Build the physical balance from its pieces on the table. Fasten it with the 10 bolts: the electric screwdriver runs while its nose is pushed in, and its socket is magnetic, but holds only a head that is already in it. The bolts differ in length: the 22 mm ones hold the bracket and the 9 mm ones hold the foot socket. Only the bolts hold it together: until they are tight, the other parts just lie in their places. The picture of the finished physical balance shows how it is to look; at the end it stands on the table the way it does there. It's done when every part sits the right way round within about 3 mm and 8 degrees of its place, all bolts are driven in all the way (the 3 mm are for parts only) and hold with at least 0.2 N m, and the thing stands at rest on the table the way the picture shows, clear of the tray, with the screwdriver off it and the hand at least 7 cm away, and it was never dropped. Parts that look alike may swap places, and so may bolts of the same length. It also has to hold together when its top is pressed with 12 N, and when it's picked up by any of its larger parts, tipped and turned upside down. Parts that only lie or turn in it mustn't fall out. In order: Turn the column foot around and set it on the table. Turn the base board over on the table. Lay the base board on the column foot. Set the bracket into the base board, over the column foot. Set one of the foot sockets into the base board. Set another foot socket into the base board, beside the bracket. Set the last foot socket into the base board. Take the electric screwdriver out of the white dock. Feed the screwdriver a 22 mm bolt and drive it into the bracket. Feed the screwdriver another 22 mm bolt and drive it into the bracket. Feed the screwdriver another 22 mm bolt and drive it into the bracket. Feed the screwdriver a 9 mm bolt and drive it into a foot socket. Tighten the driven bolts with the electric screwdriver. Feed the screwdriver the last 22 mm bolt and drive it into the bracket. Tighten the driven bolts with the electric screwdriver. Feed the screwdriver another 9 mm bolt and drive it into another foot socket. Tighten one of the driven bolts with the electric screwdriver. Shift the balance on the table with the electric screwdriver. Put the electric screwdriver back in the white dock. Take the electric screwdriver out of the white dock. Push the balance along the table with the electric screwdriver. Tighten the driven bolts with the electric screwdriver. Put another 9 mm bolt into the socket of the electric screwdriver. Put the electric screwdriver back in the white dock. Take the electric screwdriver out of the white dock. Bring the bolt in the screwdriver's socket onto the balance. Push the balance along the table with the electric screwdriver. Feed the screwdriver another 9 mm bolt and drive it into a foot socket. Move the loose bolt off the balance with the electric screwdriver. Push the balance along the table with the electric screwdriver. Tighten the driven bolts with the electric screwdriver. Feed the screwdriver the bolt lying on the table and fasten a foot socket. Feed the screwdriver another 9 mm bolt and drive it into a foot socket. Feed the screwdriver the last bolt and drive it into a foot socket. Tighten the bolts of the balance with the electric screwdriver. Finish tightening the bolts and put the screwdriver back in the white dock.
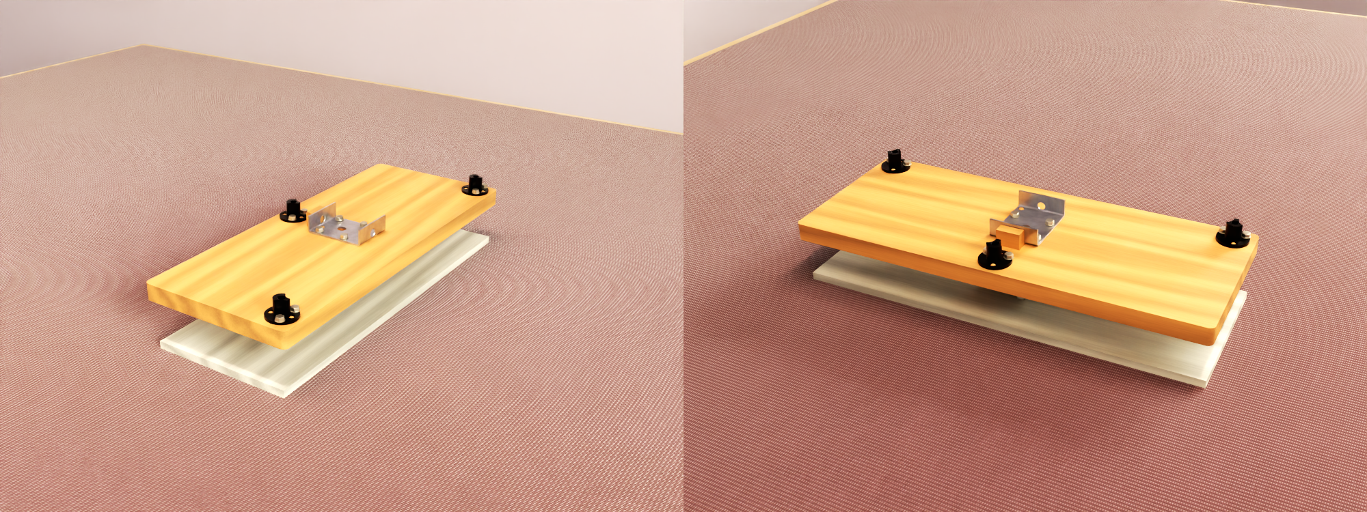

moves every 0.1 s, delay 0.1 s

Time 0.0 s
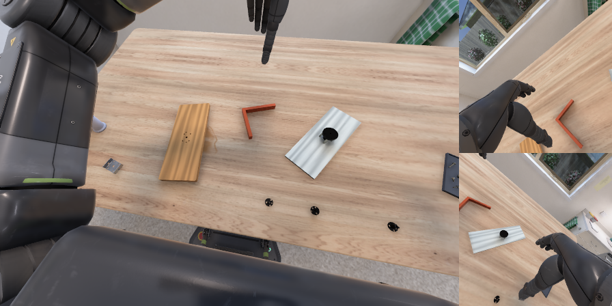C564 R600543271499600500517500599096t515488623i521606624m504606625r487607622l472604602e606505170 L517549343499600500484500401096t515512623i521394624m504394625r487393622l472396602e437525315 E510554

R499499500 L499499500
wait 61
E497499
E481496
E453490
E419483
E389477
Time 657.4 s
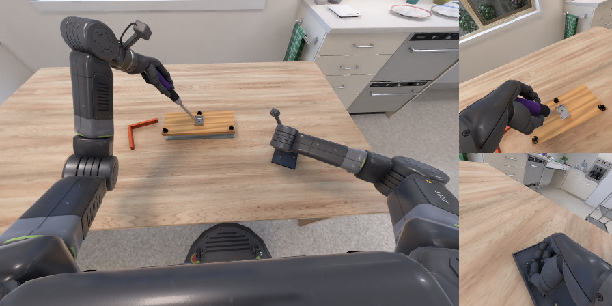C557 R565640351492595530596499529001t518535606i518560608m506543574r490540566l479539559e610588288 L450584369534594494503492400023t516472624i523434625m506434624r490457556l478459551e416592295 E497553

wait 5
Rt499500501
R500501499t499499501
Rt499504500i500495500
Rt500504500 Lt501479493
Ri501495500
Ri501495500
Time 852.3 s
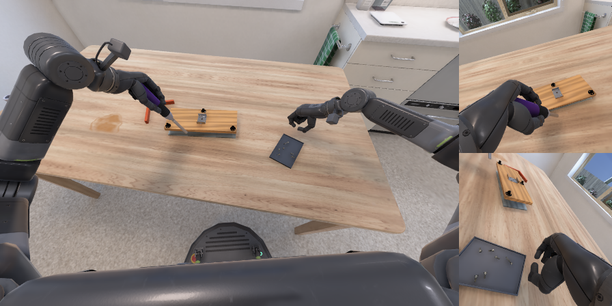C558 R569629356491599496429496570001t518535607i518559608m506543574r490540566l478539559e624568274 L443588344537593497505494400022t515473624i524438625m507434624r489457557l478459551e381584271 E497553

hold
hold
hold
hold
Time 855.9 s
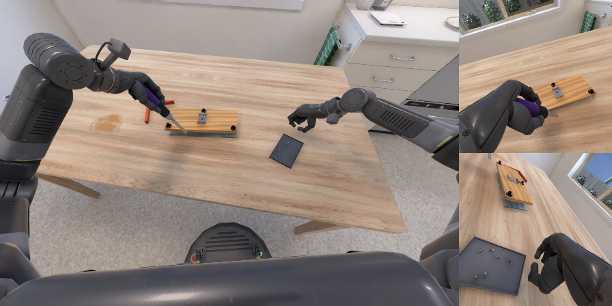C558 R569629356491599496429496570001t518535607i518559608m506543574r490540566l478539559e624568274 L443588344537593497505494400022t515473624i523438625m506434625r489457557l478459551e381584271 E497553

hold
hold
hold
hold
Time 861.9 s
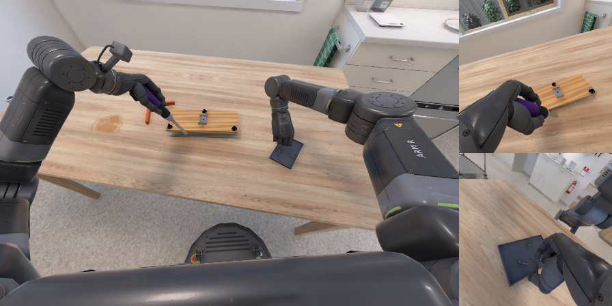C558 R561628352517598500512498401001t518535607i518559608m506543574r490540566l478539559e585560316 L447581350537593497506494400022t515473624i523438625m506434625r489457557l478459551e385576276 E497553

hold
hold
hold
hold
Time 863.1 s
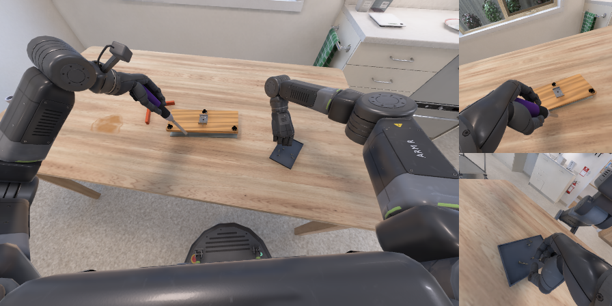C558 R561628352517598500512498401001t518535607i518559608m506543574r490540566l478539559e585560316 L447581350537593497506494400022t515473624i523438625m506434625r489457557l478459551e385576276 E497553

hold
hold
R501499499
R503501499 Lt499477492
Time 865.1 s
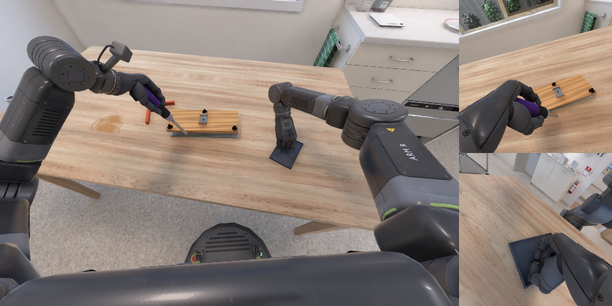C558 R566636353517598500513498401001t518535607i518559608m506543574r490540566l478539559e584563315 L447581350537593497506494400022t514473624i523438625m506434625r489457557l478459551e385576276 E497553

hold
hold
hold
R501500499
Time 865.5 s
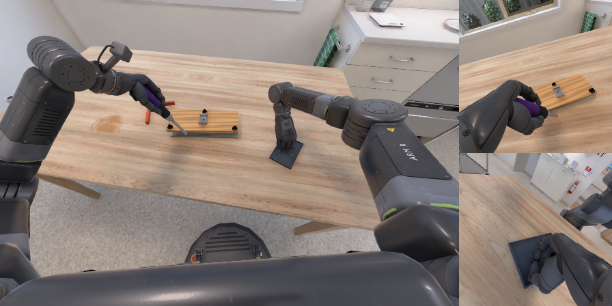C558 R566636353517598500513498401001t518535607i518559608m506543574r490540566l478539559e584563315 L447581350537593497506494400022t514473624i523438625m506434625r489457557l478459551e385576276 E497553

R501501499
R500501499
R500501499
R500501499 Lt501477492
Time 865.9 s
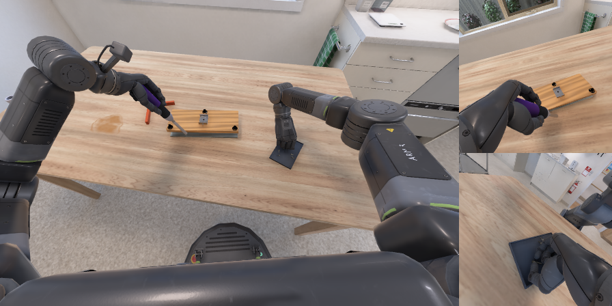C558 R566636353517598500513498401001t518535607i518559608m506543574r490540566l478539559e584564315 L447581350537593497506494400022t514473624i523438625m506434625r489457557l478459551e385576276 E497553

R500501499
R500501499
Ri500500499
R501499499
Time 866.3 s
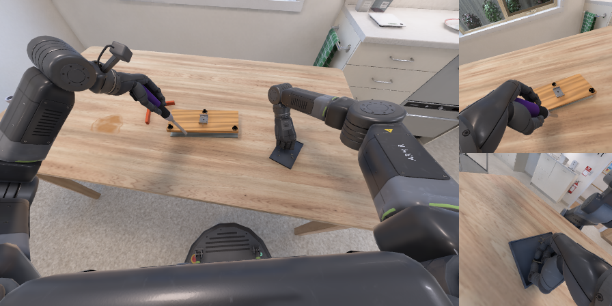C558 R566637353517598500513498401001t518535606i518559608m506543574r490540566l478539559e584564315 L447581350537593497506495400022t514473624i523438625m506434625r489457557l478459551e385576276 E497553

Rt499499500
hold
hold
R500499499
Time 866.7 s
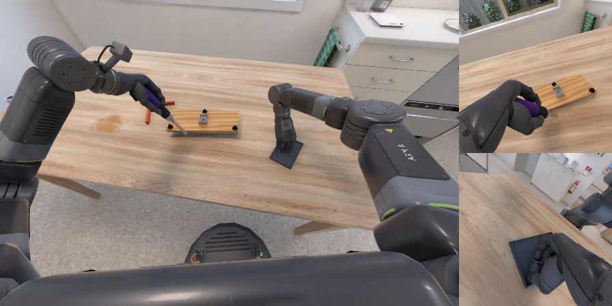C558 R566637353517598500513498401001t517535606i518559607m506543574r490540566l478539559e584564315 L447581350537593497506494400022t514473624i523438625m506434625r489457557l478459551e385576276 E497553

hold
hold
R500500499t500499501
R500502499t500501500i500498500
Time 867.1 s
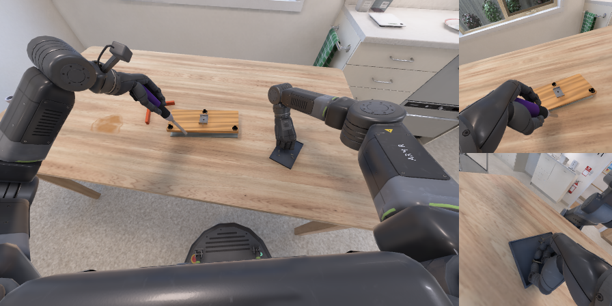C558 R566637353517598500513498401002t517535606i518559607m506543574r490540566l478539559e584564315 L447581350537593497506494400022t514473624i523438625m506434625r489457557l478459551e385576276 E497553

Rt500504500i500496500
Ri500495501
Ri501496501
Ri501496500
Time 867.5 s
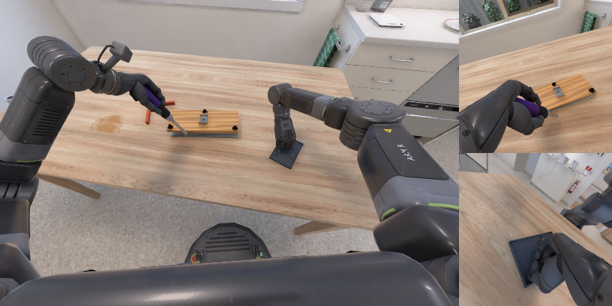C558 R566637354517598500513498401000t517538606i519555608m506543574r490540566l478539559e584564315 L447581350537593497506495400022t514473624i523438625m506434625r489457557l478459551e385576276 E497553

Rt500501501i500496500
Rt500503501
Rt500499500i500499500 Lt501477493
Rt500501499i500498499m500500498r500500498l501501498
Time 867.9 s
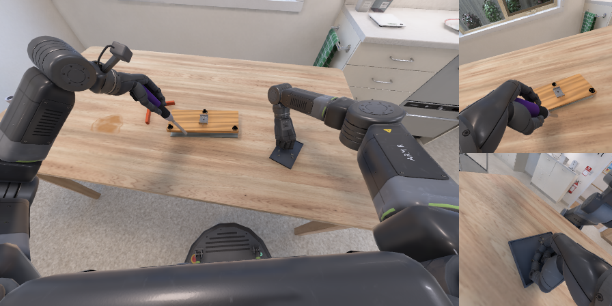C558 R566637354517598500513498401000t517539606i519552608m506543574r490540566l478539559e584564315 L447581350537593497506494400022t514473624i523438625m506434625r489457557l478459551e385576276 E497553

R501499499m500500497r500500497
R501495499t501502499i501497499m500500497r500500497l501500497
R501492499m500500497r500500497l500500498
R501491499t500503499m500500497r500500497l500500498
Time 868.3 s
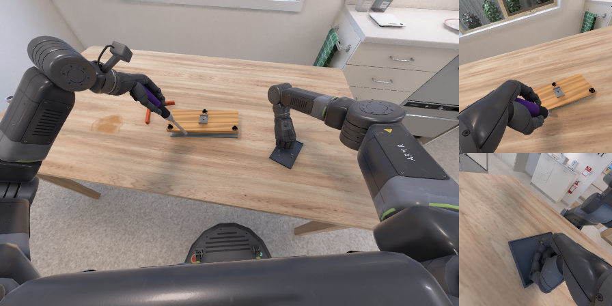C558 R566636354517598500513498401000t518539606i519552608m506543571r490540563l479539557e584564315 L447581350537593497506494400022t514473624i523438625m506434625r489457557l478459551e385576276 E497553

R501492499m500500497l500501498
R501494499r500501498
R501496499m500501498l500501499
hold
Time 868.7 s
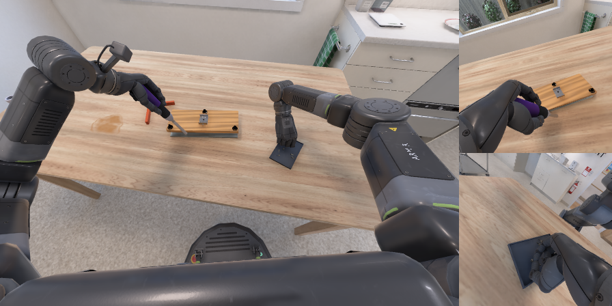C558 R566634354517598500513498401000t517539606i520552608m506543568r490541560l479540554e585563315 L447581350537593497506495400022t514473624i523438625m506434625r489457557l478459551e385576276 E497553

hold
hold
hold
hold
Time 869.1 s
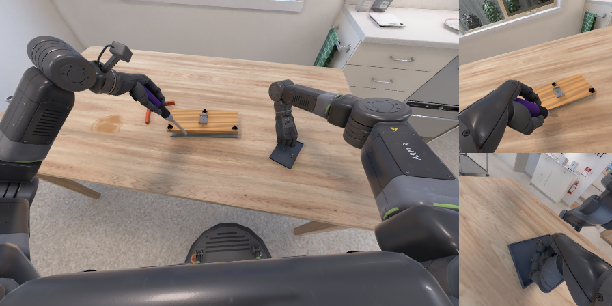C558 R566633353517598500513498401000t517539606i520552608m506544566r490541559l479541554e585563315 L447581350537593497506494400022t514473624i523438625m506434625r489457557l478459551e385576276 E497553

hold
Rt501503499
hold
hold
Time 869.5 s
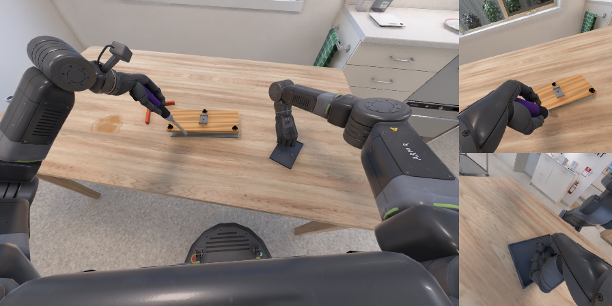C558 R566633353517598500513498401000t517539606i520552608m506544566r490541559l479541554e585563315 L447581350537593497506494400022t514473624i523438625m506434625r489457557l478459551e385576276 E497553

hold
hold
hold
hold
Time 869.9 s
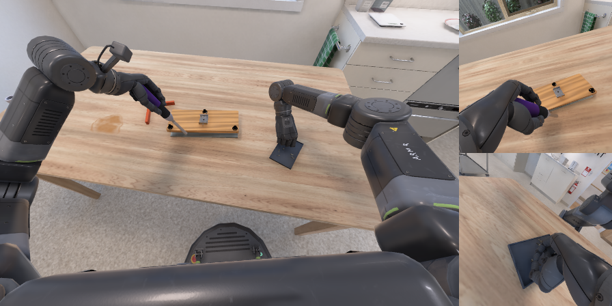C558 R566633353517598500513498401000t518539606i520552608m506544566r490541559l479541554e585563315 L447581350537593497506494400022t514473624i523438625m506434625r489457557l478459551e385576276 E497553

hold
hold
hold
hold
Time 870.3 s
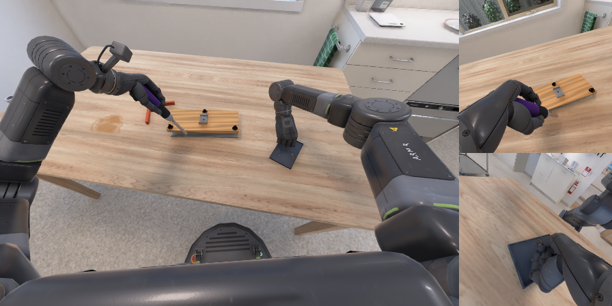C558 R566633353517598500513498401000t518539606i520552608m506544566r490541559l479541554e585563315 L447581350537593497506494400022t514473624i523438625m506434625r489457557l478459551e385576276 E497553

hold
R500499499500501500500 L502498499
R499499498500504500500 L504498498499500498500t502477492
R496499498500507500500 L509499496499499495500
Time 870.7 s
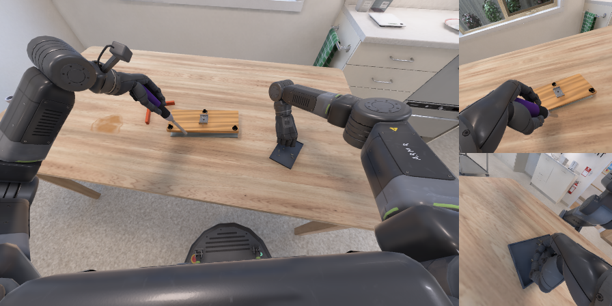C558 R566633353517598500513498401000t518539606i520552608m506544566r490541559l479541554e585563315 L447581350537593497506494400022t514473624i523438625m506434625r489457557l478459551e385576276 E497553

R494499497500512501500 L514500495498498492500
R491499497500517501500 L520501493497498490500
R489500496500523502500 L525503491495497486500
R487500496500526502500 L528508489494496483500
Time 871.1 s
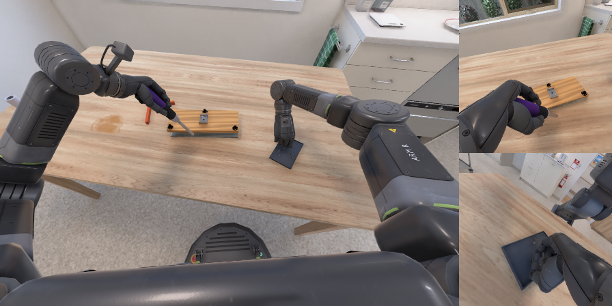C558 R564633353517599497497498400000t518539606i520552608m506544566r490541559l479541554e585564315 L453582348546589495507491401022t515473624i523438625m506434625r489457557l478459551e386578276 E497553

R486499495499528502500 L527515489493495480500
R485499495499528502500e509503496 L522523490493495478500
R485498495499529502500 L518532491493495477500
R485499495499529502500 L513538492493495477500
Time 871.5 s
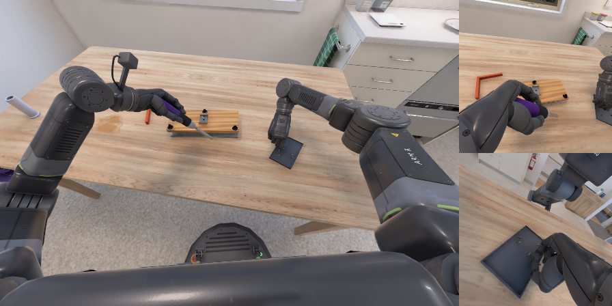C558 R556634351511599490456496410000t518539606i520552608m506544566r490541559l479541554e589566313 L465589344571570491509478403022t515473624i523438625m506434625r489457557l478459551e389591269 E497553

R486499495499529502500 L510541492494496478500
R486499495500528502500 L508539493497497481500
R486498495500528501500 L508534494499499484500
R486498495499528500500e522500487 L507529495501500488500
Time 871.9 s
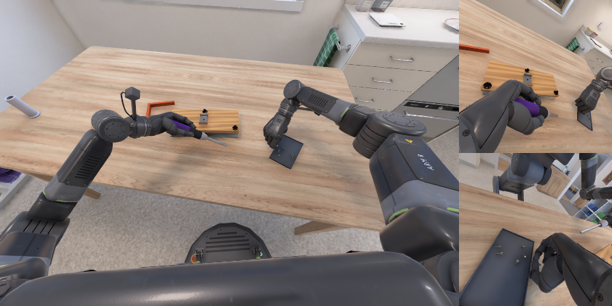C558 R551633349505599486428494431000t518539606i520552608m506544566r490541559l479541554e595568309 L469603342587548491507470405022t515473624i523438625m506434625r489457557l478459551e391600258 E497553

R486498496499528499500 L506525496504501491500
R485497496500528497500 L505522497505502493500
R484497495500527496500 L504520498506502494500
R484496495500527495500 L504518499506502496500
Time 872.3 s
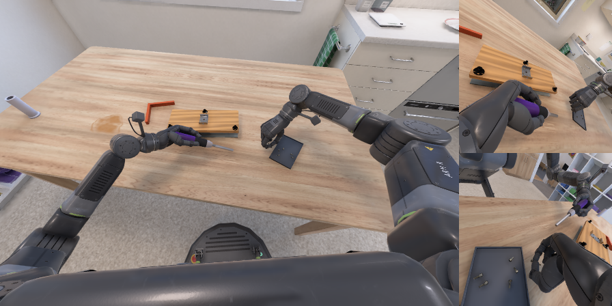C558 R545633348502599483407495464000t518539606i520552608m506544566r490541559l479541554e604568304 L472614340593536491501473404022t515473624i523438625m506434625r489457557l478459551e395607251 E497553

R484496495499527493500e513490493 L504515499505501496500t501477492
R485495495498527493500 L503510499503501497500
R485496496497527493500 L502506499502501498500
R484497496496527494500 L500503500
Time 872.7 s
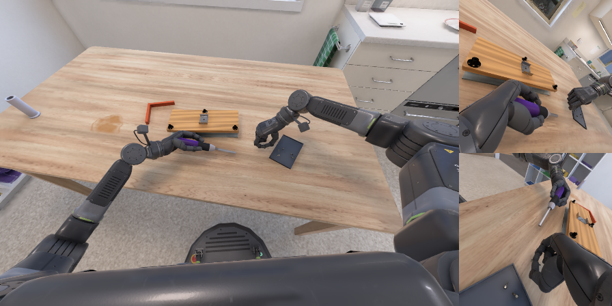C558 R538632346504598480400505505000t518539606i520552608m506544566r490541559l479541554e610564301 L474621340595531491497480402022t515473624i523438625m506434625r489457557l478459551e399611248 E497553

R484498496495527495500 L500500499
R485498496495527497500 L500499499t501477493
R486499496495527499500e503492500
R487500496496528501500
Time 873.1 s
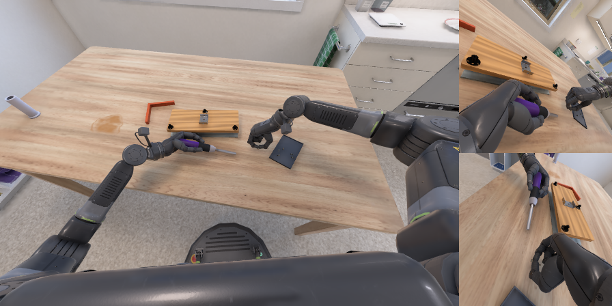C558 R532631345503596473408513537000t518539606i520552608m506544566r490541559l479541554e610562301 L474621340595530491497481402022t515473624i523438625m506434625r489457557l478459551e399611248 E497553

R487500496497528503500
R487500495499528504500
R488500495501527505500
R489501494502527506500 L500498499
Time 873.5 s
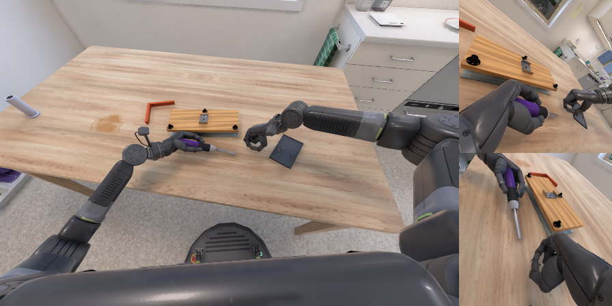C558 R526631343489595470428513568000t518539606i520552608m506544566r490541559l479541554e612560300 L474621340595530491497481402022t514473624i523438625m506434625r489457557l478459551e399611248 E497553

R489502493503527506500
R489502493504527506500
R489501494505527506500
R488501495505527505500
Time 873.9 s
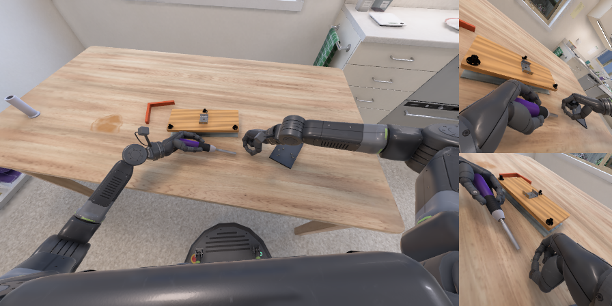C558 R521633341472594481457505590000t518539606i520552608m506544566r490541559l479541554e615565296 L474621340595530491497481402022t514473624i523438625m506434625r489457557l478459551e399611248 E497553

R488503495504526504500
R490504496502522503500
R492505496501517502500e487518501
R494505497501512501500
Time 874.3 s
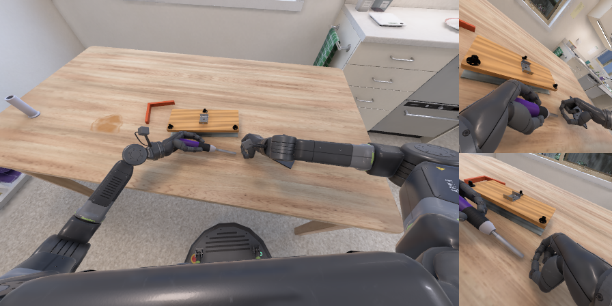C558 R516635337462593498493499600000t518539606i520552608m506544566r490541559l479541554e611579292 L474622337595530491497481402022t514473624i523438625m506434625r489457557l478459551e400612244 E497553

R496505497501507501500
R499504499501504500500
hold
R500500499
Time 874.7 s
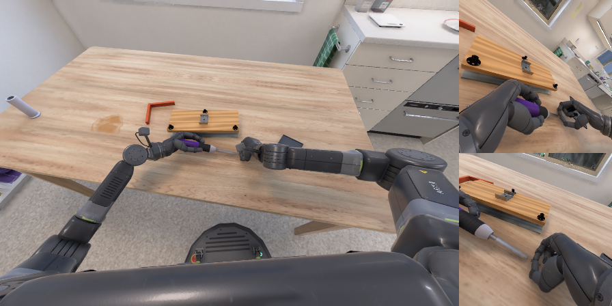C558 R515638337462592503502498600000t518539606i520552608m506544566r490541559l479541554e609582292 L474623337595530491497481402022t514473624i523438625m506434625r489457557l478459551e400612244 E497553

hold
hold
hold
hold
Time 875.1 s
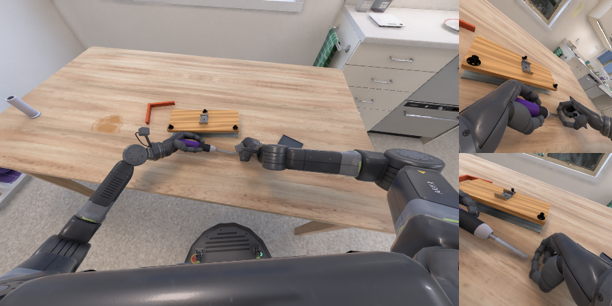C558 R515638337462592503502498600000t518539606i520552608m506544566r490541559l479541554e609582292 L474622337595530491497481402022t514473624i523438625m506434625r489457557l478459551e400612244 E497553

hold
hold
hold
hold
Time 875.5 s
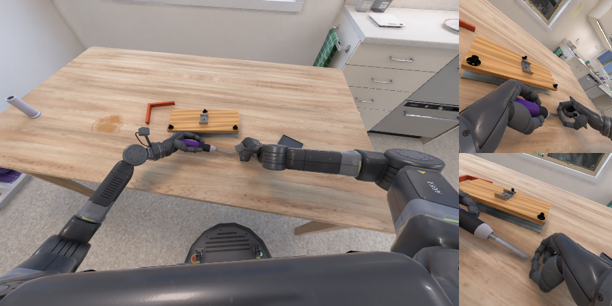C558 R515638337462592503502498600000t518539606i520552608m506544566r490541559l479541554e609582292 L474622337595530491497481402022t514473624i523438625m506434625r489457557l478459551e400612244 E497553

hold
hold
hold
hold
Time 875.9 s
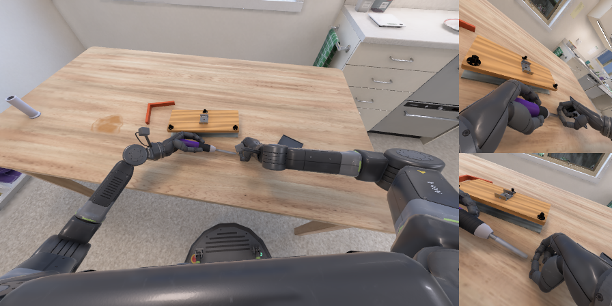C558 R515638337462592503502498600000t518539606i520552608m506544566r490541559l479541554e609582292 L474622337595530491497481402022t514473624i523438625m506434625r489457557l478459551e400612244 E497553

hold
R500500500 L501499499
R500501500 L502501499501500499500
R500501500499499500500 L503502499
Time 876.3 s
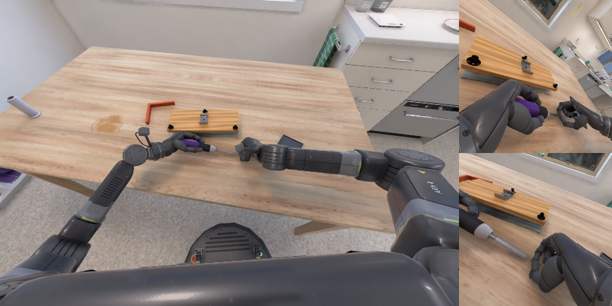C558 R515638337462592503502498600000t518539606i520552608m506544566r490541559l479541554e609582292 L474623337595530491497481402022t514473624i523438625m506434625r489457557l478459551e400612244 E497553

L503503499
L502502499
L501502499
hold
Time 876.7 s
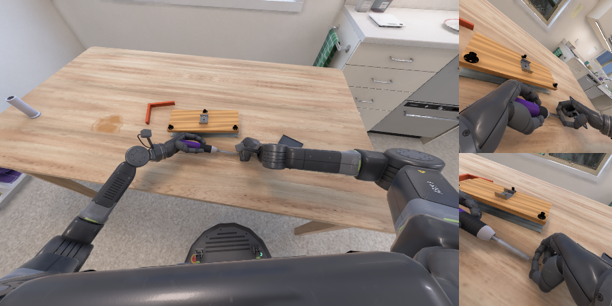C558 R515638337462592501501499600000t518539606i520552608m506544566r490541559l479541554e609582292 L475624337595530491497481402022t514473624i523438625m506434625r489457557l478459551e401613244 E497553

hold
hold
hold
hold
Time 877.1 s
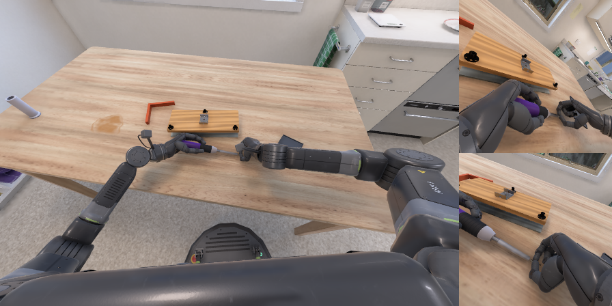C558 R515638337462592501501499600000t518539606i520552608m506544566r490541559l479541554e609582292 L475624337595529492497481402022t514473624i523438625m506434625r489457557l478459551e402613244 E497553

hold
hold
hold
hold
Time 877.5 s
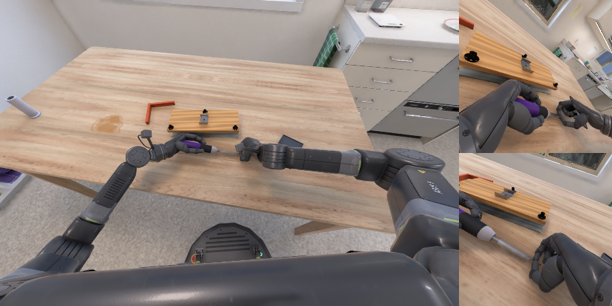C558 R515638337462592501501499600000t518539606i520552608m506544566r490541559l479541554e609582292 L475624337595529492497481402022t514473624i523438625m506434625r489457557l478459551e402613244 E497553

hold
hold
hold
hold
